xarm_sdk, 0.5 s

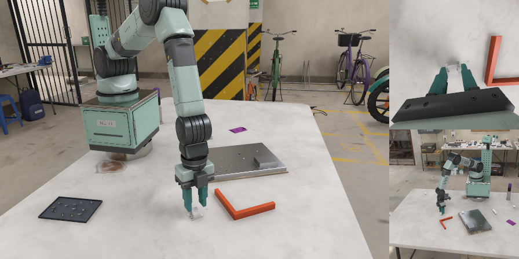R 380 -333 800, 0 0 -100, 74 67 0, 35. Camera 550 -932 1271, -25 89 -37, 97 26 -2
arm.set_servo_cartesian([379.6, -332.9, 799.7, -180.0, -0.2, 131.8])
arm.set_gripper_position(313)

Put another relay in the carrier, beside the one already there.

arm.set_servo_cartesian([379.4, -335.7, 793.3, -180.0, -0.1, 131.9])
